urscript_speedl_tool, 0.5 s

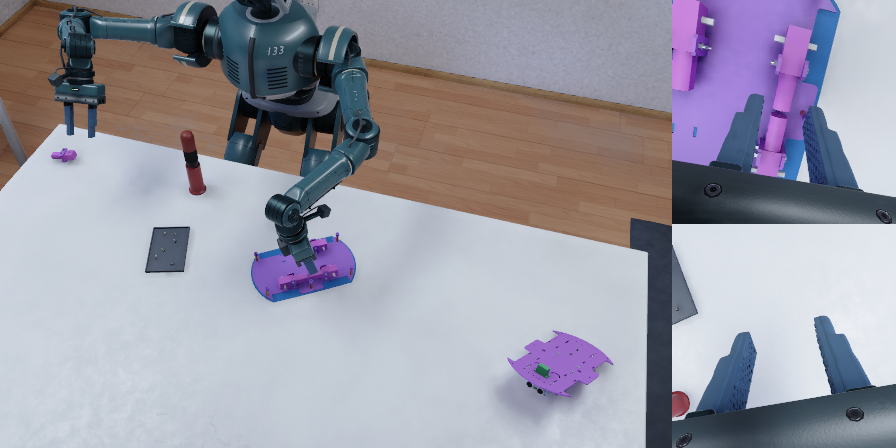R -637 1148 1347, -9 85 -52, -99 0 16, 46. L -60 1310 1055, 26 96 8, 31 -1 -95, 32. Base. Camera 1378, 0 74 67, 100 0 0

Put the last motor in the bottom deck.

speedl(in_tool([0.000, 0.000, 0.000, 0.00, 0.00, 0.00]), a=5) # right
rq_move(149) # right
speedl(in_tool([0.009, 0.000, -0.045, 0.00, 0.00, 0.00]), a=5) # left
rq_move(149) # left
set_base([0.000, 0.000, 0.000])
